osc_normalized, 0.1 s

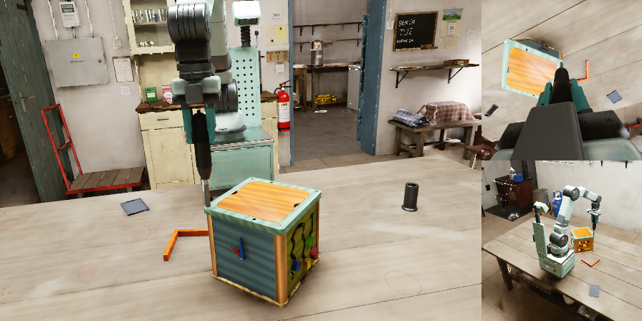R 447 -121 361, 0 0 -100, -20 -98 0, 35. Camera 1130 -139 536, -94 14 -33, 16 98 -6

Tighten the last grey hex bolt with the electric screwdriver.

[-0.001, -0.003, -0.013, 0.000, 0.000, 0.000, 0.47]
